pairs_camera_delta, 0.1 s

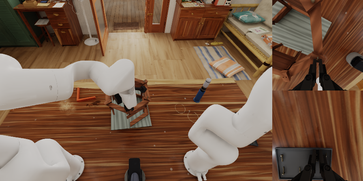R 654 215 828, -20 61 77, 16 -76 64, 8. L -44 84 688, 0 64 77, 53 65 -54, 6. Camera 804, 0 -64 -77

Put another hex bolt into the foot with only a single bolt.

R: position x=-1 y=+6 z=+6 rotation rx=+0.0 ry=-0.4 rz=+0.3 grip=-8 | L: position x=+0 y=+0 z=+0 grip=-6
